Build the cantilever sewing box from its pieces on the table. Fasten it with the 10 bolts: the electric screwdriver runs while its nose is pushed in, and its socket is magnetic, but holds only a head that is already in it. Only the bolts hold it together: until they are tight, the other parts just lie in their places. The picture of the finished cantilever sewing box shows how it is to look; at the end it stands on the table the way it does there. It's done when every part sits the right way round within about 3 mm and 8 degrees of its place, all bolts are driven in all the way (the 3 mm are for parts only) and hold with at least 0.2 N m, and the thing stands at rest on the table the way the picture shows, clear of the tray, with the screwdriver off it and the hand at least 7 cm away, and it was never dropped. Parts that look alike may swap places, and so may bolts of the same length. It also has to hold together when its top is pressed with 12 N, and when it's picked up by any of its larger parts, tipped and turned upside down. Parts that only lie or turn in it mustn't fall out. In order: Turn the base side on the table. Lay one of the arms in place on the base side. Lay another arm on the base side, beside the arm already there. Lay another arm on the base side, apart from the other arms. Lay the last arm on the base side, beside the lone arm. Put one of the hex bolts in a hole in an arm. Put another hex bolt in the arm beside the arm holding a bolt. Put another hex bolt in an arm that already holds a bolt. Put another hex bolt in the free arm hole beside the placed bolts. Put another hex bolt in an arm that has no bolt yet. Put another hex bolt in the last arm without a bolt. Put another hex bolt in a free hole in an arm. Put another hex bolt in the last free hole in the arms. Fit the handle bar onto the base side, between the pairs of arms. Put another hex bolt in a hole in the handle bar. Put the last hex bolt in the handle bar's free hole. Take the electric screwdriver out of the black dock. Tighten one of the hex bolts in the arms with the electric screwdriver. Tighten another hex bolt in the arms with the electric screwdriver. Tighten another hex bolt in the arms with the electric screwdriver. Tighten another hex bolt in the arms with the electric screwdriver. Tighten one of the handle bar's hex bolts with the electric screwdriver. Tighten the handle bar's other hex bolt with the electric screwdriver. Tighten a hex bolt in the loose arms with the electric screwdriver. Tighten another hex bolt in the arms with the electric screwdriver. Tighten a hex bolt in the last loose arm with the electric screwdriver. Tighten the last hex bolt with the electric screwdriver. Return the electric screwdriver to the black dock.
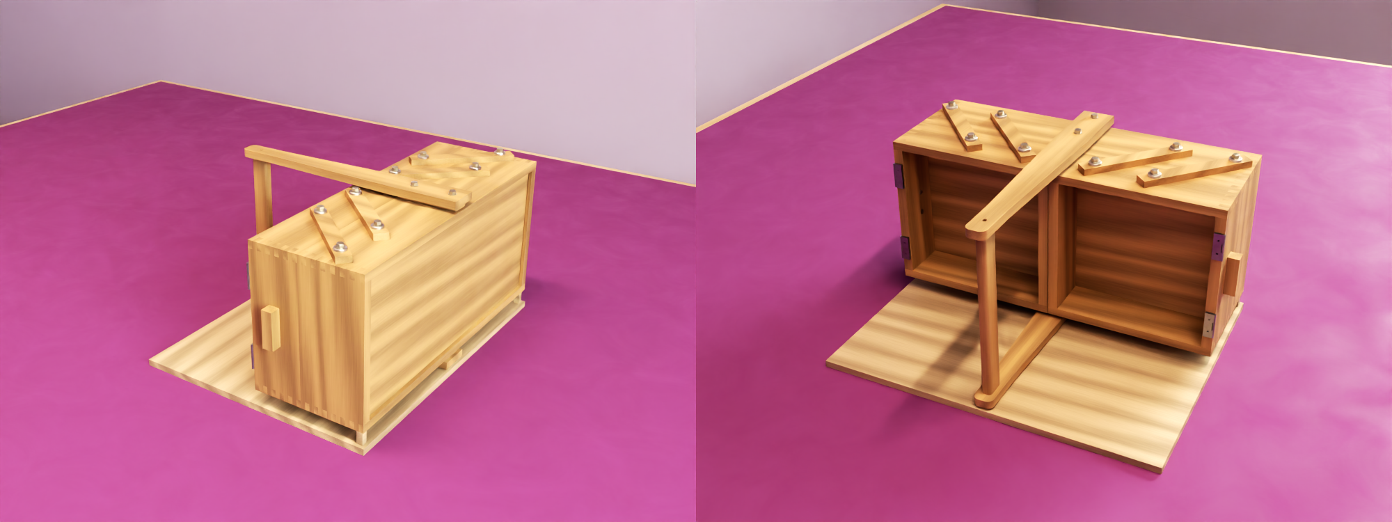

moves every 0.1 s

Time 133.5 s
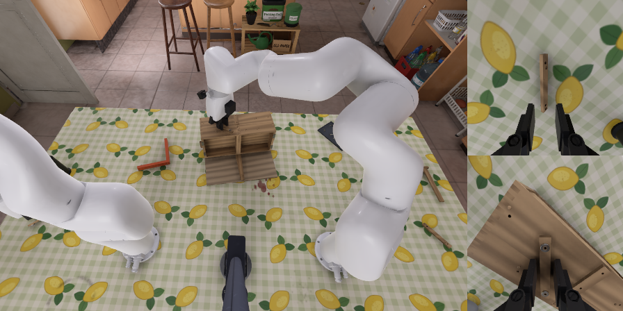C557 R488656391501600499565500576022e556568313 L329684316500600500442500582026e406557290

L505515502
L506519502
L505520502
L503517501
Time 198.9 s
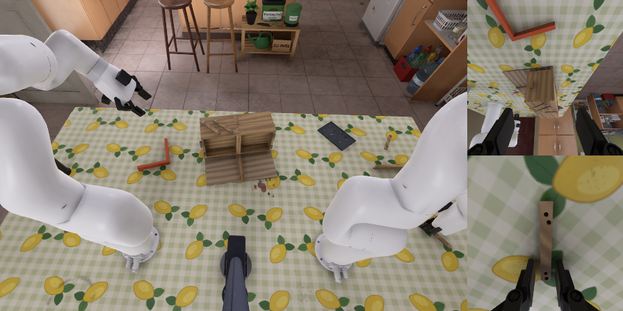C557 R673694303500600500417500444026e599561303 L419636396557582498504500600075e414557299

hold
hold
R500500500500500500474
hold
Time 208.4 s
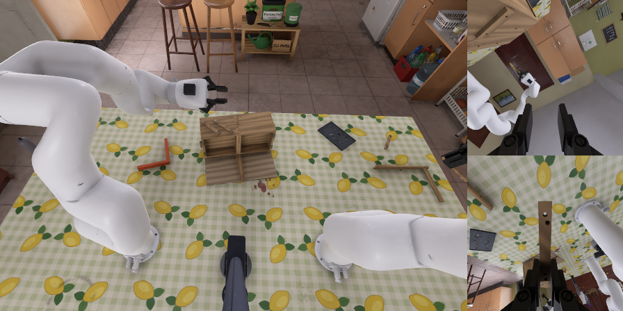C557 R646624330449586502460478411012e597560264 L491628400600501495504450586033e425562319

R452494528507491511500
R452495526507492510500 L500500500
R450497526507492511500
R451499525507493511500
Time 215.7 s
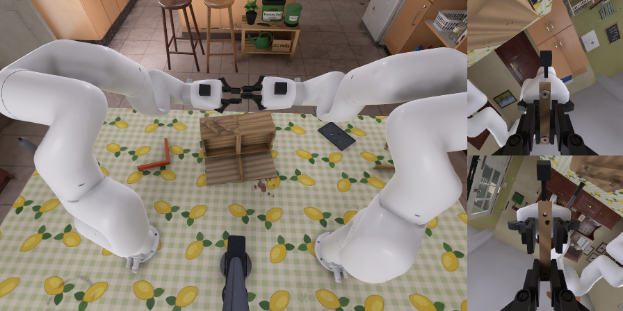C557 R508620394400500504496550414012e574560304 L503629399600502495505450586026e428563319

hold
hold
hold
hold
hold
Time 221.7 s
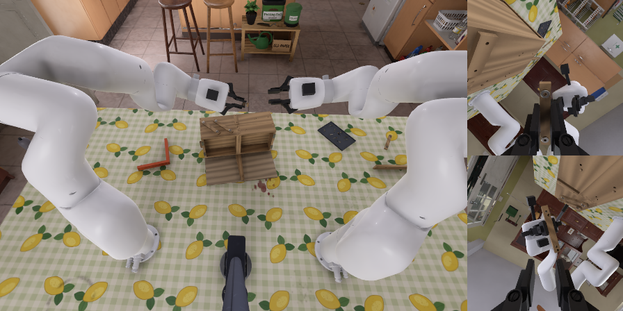C557 R534625394402518505506554416026e580558301 L507636397594534494530428563012e428560313

R552517499503498486500 L510508498525510524500
R554518501503499486500e499501505 L511507499524512524500
R552518502503498485500 L510508498523514524500
R548516502504497485500 L509507499521515524500
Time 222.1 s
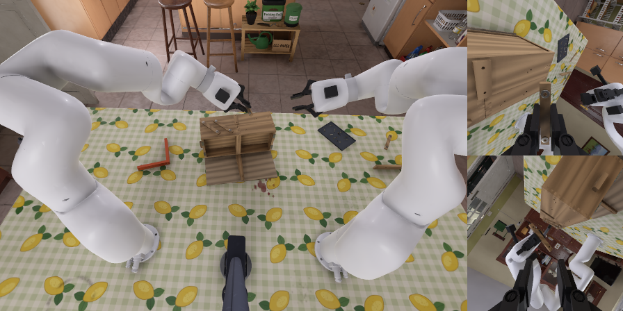C557 R553632394406535504517556419030e581559303 L510639396579561495559427534012e429559309

R550517502504498485500 L509507498520517524500
R550518502503498485500 L509508497518519525500
R549518503502497485500e492507519 L507510497517521525500
R550518503503497485500 L508509498515523525500
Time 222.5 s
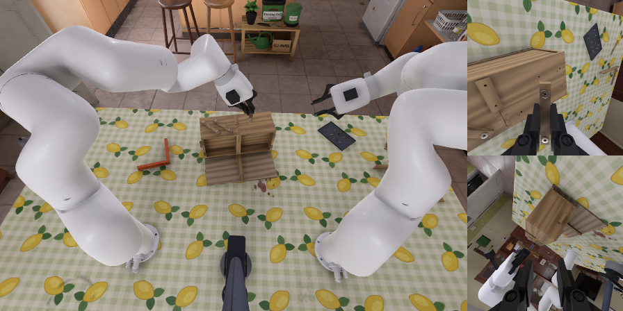C557 R577640395417556504533554422030e580561308 L514642395549587497587451491012e432560309

R548518502503497486500 L506510498512523524500
R550517503503497486500 L505510498510523524500
R548516504502497486500e496511523 L505510498508523524500
R548516504502497486500 L504511498505522523500
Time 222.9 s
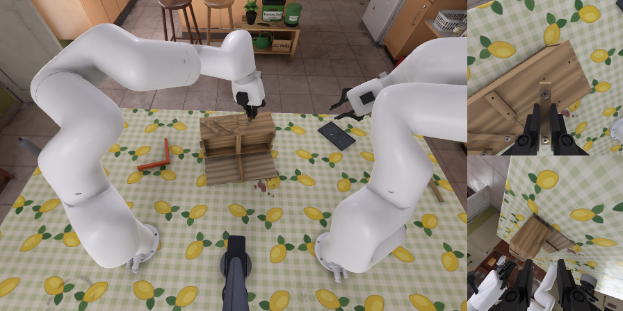C557 R598647396430571503546549426030e578564317 L517646395517599500589485456012e440563313

R549518502502497486500 L502512498503518519500
R550518502502497485500 L501512498502513513500
R548517502502496485500 L501508499501507507500
R547516502502496486500e501512518 L501505499500503503500
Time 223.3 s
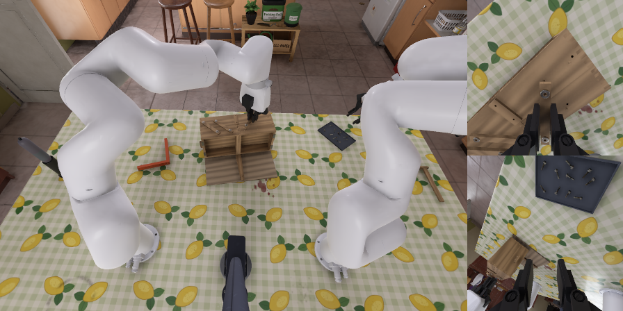C557 R618654397445584502559541430030e579569324 L517650394500600501582500442012e446567316

R549516502502497486500
R550517503501496486500
R552518503501496485500
R550518501501496486500e505515518
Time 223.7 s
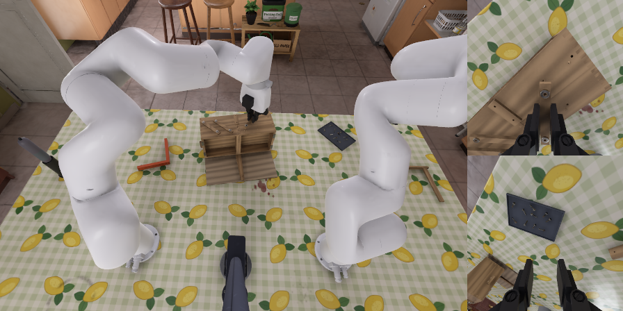C557 R639661398463593501570529435030e581574332 L517650394500600501581500442012e447567316

R551517500501496485500
R550517500501496486500
R548517501501496486500
R548520501501496485500e505518515
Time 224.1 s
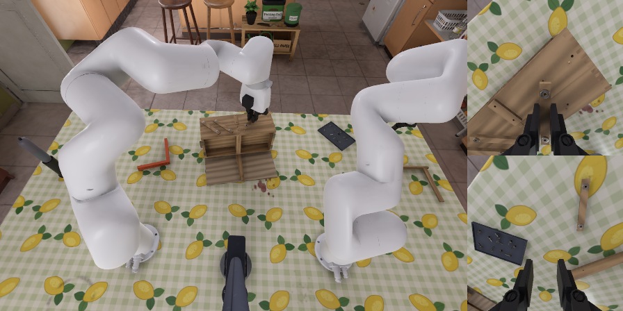C557 R660668397482598500578515439030e585581339 L517650394500600501581500442012e447567316

R542524503501496486500
R535528502500497487500
R527527501500498490500
R516524503500498493500
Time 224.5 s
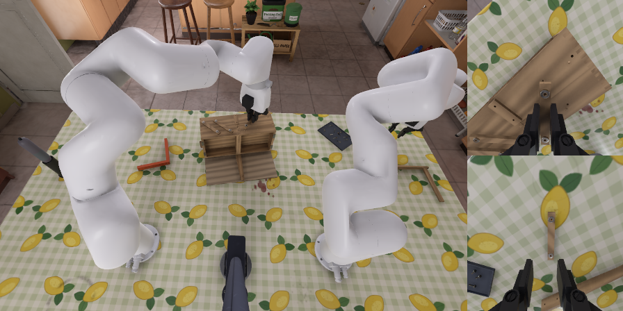C557 R674679398498600499582502443030e587588345 L517650394500600501581500442012e447567316

R509518501
R502510502501500498500
hold
R499501500
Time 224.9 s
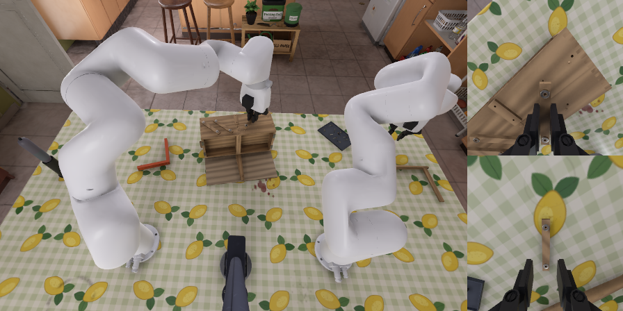C557 R675683399500600500582500443030e588591346 L517650394500600500581500442012e447567316

hold
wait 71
L500502501
L500505502
L501509502501499501500
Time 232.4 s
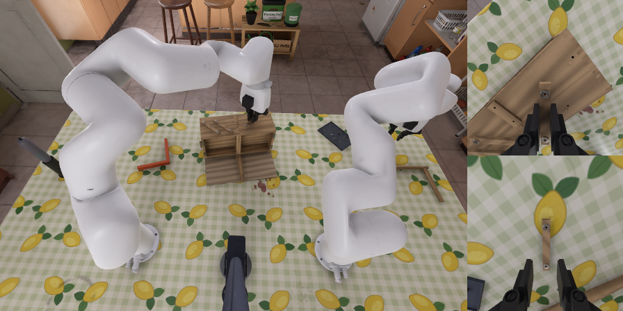C557 R675683399500600500582500443030e587591346 L517651394500600500581500442012e447567317

L502509502
L502508501501500500500
L500505501
L499504500
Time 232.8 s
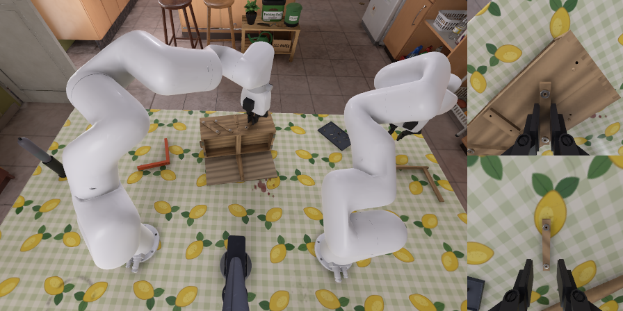C557 R675683399500600500582500443030e587591346 L518654395499600502582501442012e448568317

hold
L500501500
L500501500
hold
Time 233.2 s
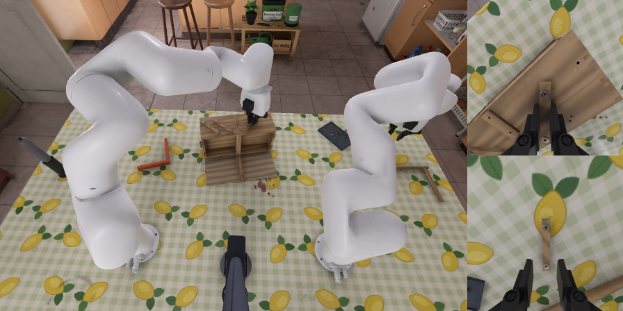C557 R675683399500600500582500443030e587591346 L518655395500600502582501442012e448568317

L499502500
hold
L500502499
hold
L501500499
hold
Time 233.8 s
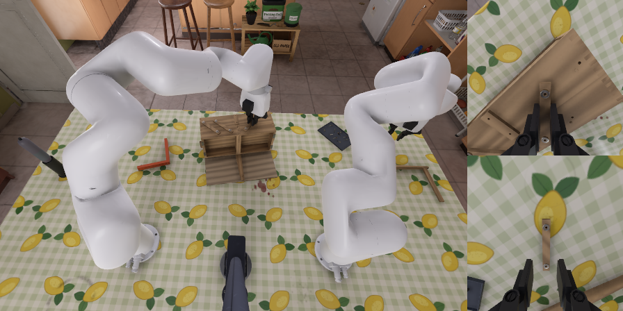C557 R675683399500600500582500443030e587591346 L517656395500600502582501442012e448568317

hold
hold
hold
hold
hold
L501500499500500500500
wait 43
L501500499500500500514
L501500499500500500510
hold
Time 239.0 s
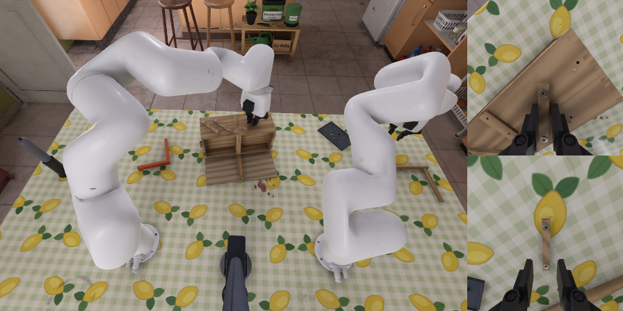C557 R675683399500600500582500443030e587591346 L518656395499600502581502442021e448568317

hold
L499500501
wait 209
R500500500500500500496
R501502501
